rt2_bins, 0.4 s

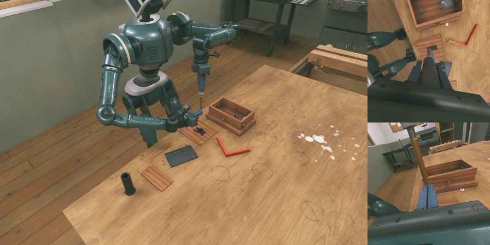R 404 -13 126, 1 98 -21, 100 -1 0, 2. L 405 -2 298, -1 0 -100, 87 -49 -1, 35. Base. Camera 1064 -765 905, -55 53 -65, 72 70 -5

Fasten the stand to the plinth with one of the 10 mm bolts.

0 128 128 128 128 128 128 254 128 128 121 128 128 128 254 128 128 128
